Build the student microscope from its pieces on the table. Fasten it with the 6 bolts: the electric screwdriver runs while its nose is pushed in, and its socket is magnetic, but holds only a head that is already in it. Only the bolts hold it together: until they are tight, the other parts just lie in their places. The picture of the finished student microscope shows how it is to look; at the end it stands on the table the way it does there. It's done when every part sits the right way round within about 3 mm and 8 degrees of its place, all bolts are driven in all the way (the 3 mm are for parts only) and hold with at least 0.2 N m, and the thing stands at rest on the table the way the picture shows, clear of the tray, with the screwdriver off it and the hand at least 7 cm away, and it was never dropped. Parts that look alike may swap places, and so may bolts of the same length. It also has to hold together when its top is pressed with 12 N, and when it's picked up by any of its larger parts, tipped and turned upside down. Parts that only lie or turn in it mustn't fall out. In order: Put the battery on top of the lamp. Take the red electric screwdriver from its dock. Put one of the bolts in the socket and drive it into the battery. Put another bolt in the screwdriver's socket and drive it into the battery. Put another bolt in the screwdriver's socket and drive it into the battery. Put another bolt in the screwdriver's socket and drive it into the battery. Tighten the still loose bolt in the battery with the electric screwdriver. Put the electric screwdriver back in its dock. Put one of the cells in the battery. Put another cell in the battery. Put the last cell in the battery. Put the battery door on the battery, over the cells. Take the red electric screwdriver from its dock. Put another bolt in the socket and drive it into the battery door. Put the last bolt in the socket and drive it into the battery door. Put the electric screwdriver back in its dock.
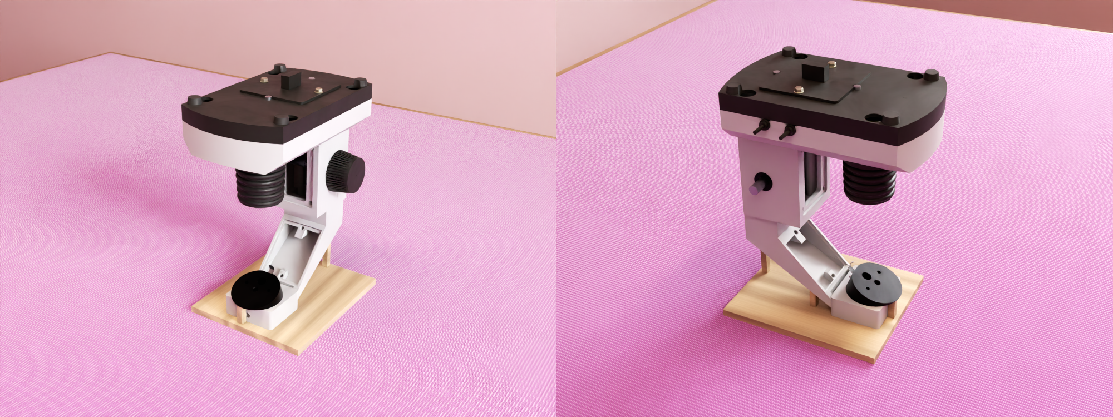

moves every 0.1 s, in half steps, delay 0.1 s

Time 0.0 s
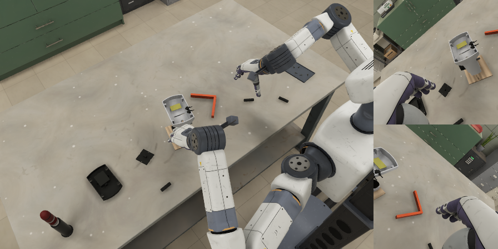C555 R548712444500600500440500580096t515488623i521606624m504606625r487607622l472604602e624672481 L494705372500600500560500420096t515512623i521394624m504394625r487393622l472396602e522695280

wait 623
R500498500 L500498500
R500490500 L500490500e500490500
R500476500e500476500 L500476500e500474500
R500458500e500458500 L500460500e501456499
R500446500e500444500 L500446500e501444499
R500436500e500434500 L500436500e501434499
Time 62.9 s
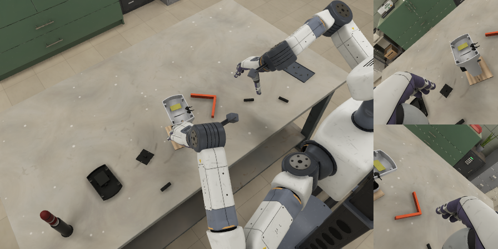C555 R548706444500600500440500580096t515488623i521606624m504606625r487607622l472604602e624665480 L494700372500600500560500420096t515512623i521394624m504394625r487393622l472396602e522688280

R500430500e499428501 L500430500e501428499
R500428500e497426503 L500428500e500426500
R500430500e496428504 L500430500e499428499
R500436500e493432507 L500436500e497434497
R500448500e493442510 L500448500e498446496
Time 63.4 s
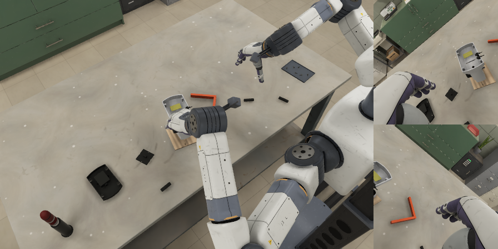C555 R548689444500600500440500580096t515488623i521606624m504606625r487607622l472604602e625649479 L494683372500600500560500420096t515512623i521394624m504394625r487393622l472396602e522672280

R500464500e492456512 L500462500e496460496
R500480500e492472512 L500480500
Le497490497
hold
hold
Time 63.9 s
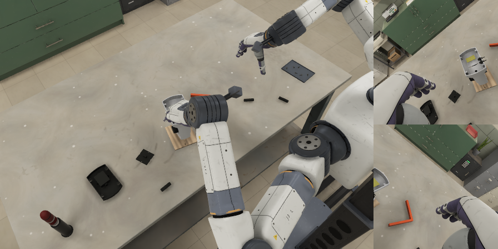C555 R548683444500600500440500580096t515488623i521606624m504606625r487607622l472604602e624643481 L494676372500600500560500420096t515512623i521394624m504394625r487393622l472396602e522666280

hold
L500498500
hold
hold
hold
hold
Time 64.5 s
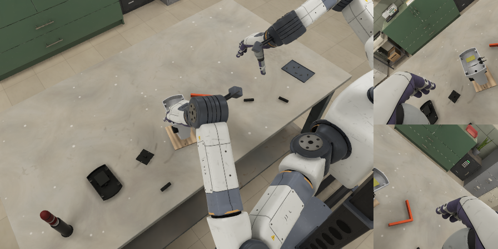C555 R548683444500600500440500580096t515488623i521606624m504606625r487607622l472604602e624643481 L494676372500600500560500420096t515512623i521394624m504394625r487393622l472396602e522666280

hold
B500502500
B500510500
B500522500
B500535500
B500546500
B500555500
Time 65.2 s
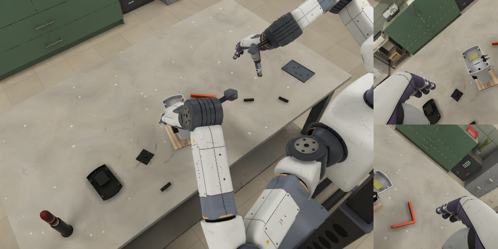C555 R541683439500600500440500580096t515488623i521606624m504606625r487607622l472604602e614643473 L487676366500600500560500420096t515512623i521394624m504394625r487393622l472396602e512666272

B500562500
B500566500
B500569500
B500569500
B500567500
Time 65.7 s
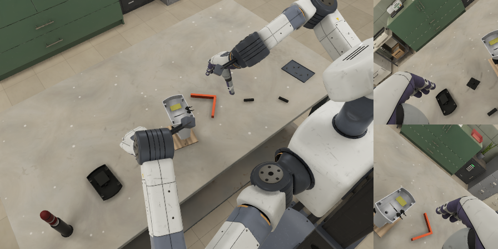C555 R514683418500600500440500580096t515488623i521606624m504606625r487607622l472604602e587643453 L460676346500600500560500420096t515512623i521394624m504394625r487393622l472396602e485666252

B500563500
B500555500
B500546500
B500536500
B500524500
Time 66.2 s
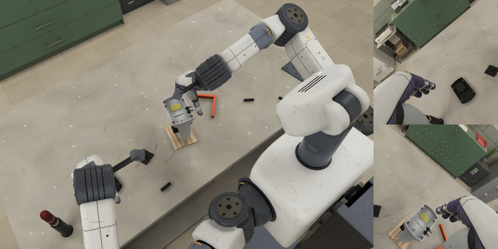C555 R490683401500600500440500580096t515488623i521606624m504606625r487607622l472604602e565643437 L436677328500600500560500420096t515512623i521394624m504394625r487393622l472396602e463666236

B500511500
hold
hold
hold
hold
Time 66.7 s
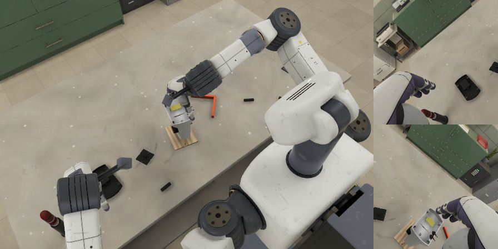C555 R488683399500600500440500580096t515488623i521606624m504606625r487607622l472604602e563643435 L434676327500600500560500420096t515512623i521394624m504394625r487393622l472396602e461666234

hold
hold
hold
hold
hold
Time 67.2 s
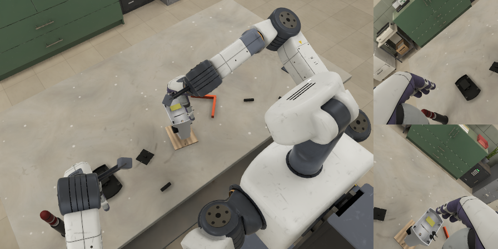C555 R487683398500600500440500580096t515488623i521606624m504606625r487607622l472604602e563643435 L433676326500600500560500420096t515512623i521394624m504394625r487393622l472396602e461666234

hold
hold
hold
hold
hold
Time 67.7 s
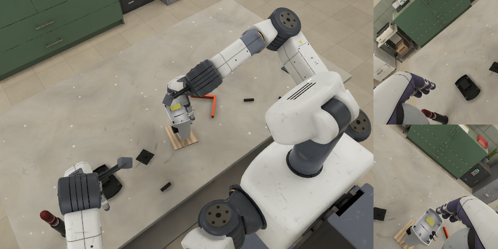C555 R487683398500600500440500580096t515488623i521606624m504606625r487607622l472604602e563643435 L433676326500600500560500420096t515512623i521394624m504394625r487393622l472396602e461666234

hold
hold
Lr500504501
Li501500500m501500500r500524499l501512505
Li502500500m502500500r501558481l504543504
Lr502560455l507563481
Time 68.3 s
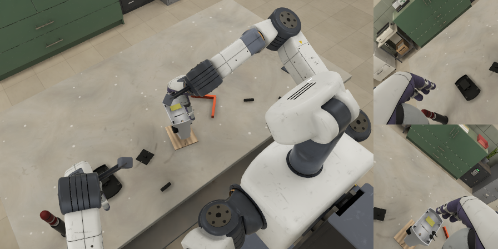C555 R487683398500600500440500580096t515488623i521606624m504606625r487607622l472604602e563643435 L433676326500600500560500420096t515512623i522395624m505394625r487422620l473412608e461666234

Li502500500r503539450l506550456
Ll503523458
Lr501501489l500502475
Lr500500498l500500494
Lr500499496l500499496
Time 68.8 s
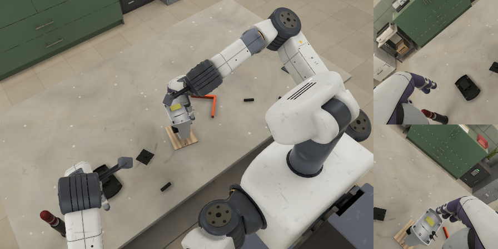C555 R487683398500600500440500580096t515488623i521606624m504606625r487607622l472604602e563643435 L433676326500600500560500420096t515512623i524395624m506394625r490461571l478462562e461666234

hold
Lr500500498l501500498
Lr500500499l501500499
Lr500500499
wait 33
L500500500500502500500
L497504503501510499500
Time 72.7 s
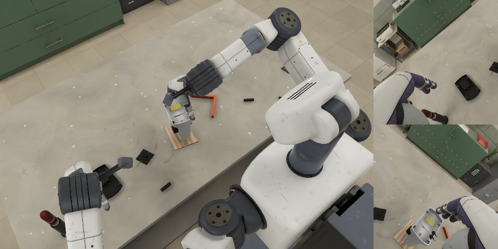C555 R487683398500600500440500580096t515488623i521606624m504606625r487607622l472604602e563643435 L433676326500600500560500420096t515512623i524395624m506394625r490460566l479461560e461666234

L496510507501520499500
L487532521503534497500
L478554537503544497500t500499500i500502501
L469574550503548497500t500495502i500504502m500503501r500500499l500500499
L463584559503544497500t500489503i499508502m500506501r500500497l500500498
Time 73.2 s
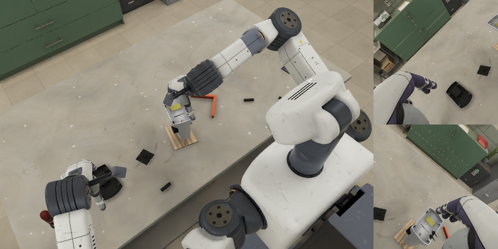C555 R487683398500600500440500580096t515488623i521606624m504606625r487607622l472604602e563643435 L430685332502600501535500406096t515511623i524396625m506394625r490460566l479461559e458668236

L462590560504540498500t500480504i499511503m500512501l500500497
L464590561503536500500t500499500i500499499m500503499r500500501l500500501
L466590558503534500500t500501499m500498499r500500502
L466588558501532501500t500498500i500497499m500499500r500499499l500499500
L463590559501530501500t500488501i500502500m500504500r500500497l501500497
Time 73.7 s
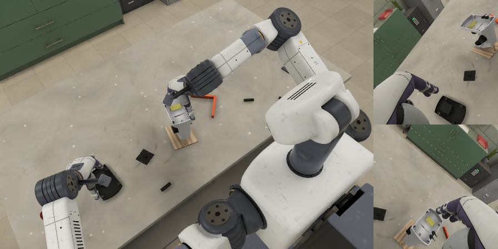C555 R487683398500600500440500580096t515488623i521606624m504606625r487607622l472604602e563643435 L421707347504600502505502400084t515501625i523404627m506400626r490460565l479461559e447672247

L463590559501530501500t500487501l501500497
L465590560501530501500t501484500i500503500m500508500r500500497l501500498
L466590558503530503500t500491499i500500499m500505500r500500497l500500498
L466590558503530503500t500496499i500499498m500504500l500500498
L466590556501530501500t499518498i501487496m500496499r500500505l500500504
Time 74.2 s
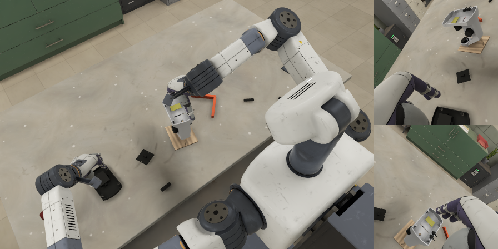C555 R487683398500600500440500580096t515488623i521606624m504606625r487607622l472604602e563643435 L413728361504600502480503402058t515483626i523412629m506409626r491460561l479461555e437682263

L466590556500532503500i501488497
L467590554500532503500t500514499i501496498m500498500r500500503l500500503e475546588
L467590554500534503500r499500501l500500502
L469592553500536503500
L470594554502538504500l500500501
